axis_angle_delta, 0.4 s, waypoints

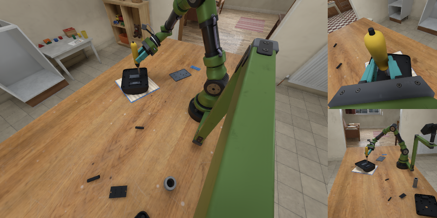R 453 -22 194, 49 70 -52, 82 -57 1, 34. Camera 16 436 537, 29 -51 -81, -87 -49 0

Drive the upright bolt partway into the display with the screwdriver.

position: 0.0 0.0 0.1; rotation: -0.81 0.58 0.07 0.6; gripper: 0.1
